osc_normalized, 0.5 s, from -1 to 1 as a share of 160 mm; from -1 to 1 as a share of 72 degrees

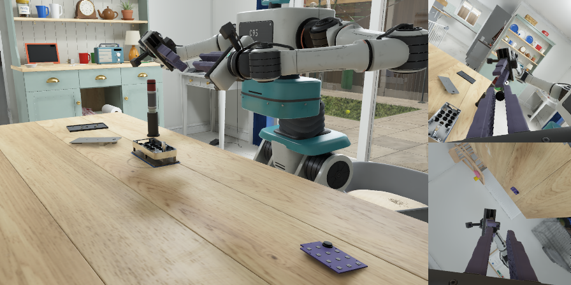R 428 51 1043, -2 98 -21, -70 -16 -70, 25. L 417 182 1052, 9 -100 -3, -73 -9 68, 17. Base. Camera 849 1120 1112, -43 -86 -26, -90 45 0

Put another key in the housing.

[-0.034, 0.194, 0.107, 0.146, 0.010, -0.013, 0.62, 0.049, -0.345, 0.061, -0.110, 0.020, 0.021, 0.83, 0.000, 0.000, 0.000]
